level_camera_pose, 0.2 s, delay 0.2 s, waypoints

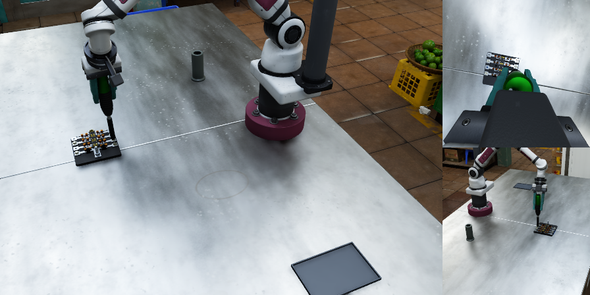R -293 580 913, -18 93 33, 88 0 47, 32. Camera 728, 0 63 77, 100 0 0
R427645478482593533588500547032

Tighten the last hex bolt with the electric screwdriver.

R427643478482593533588500547000
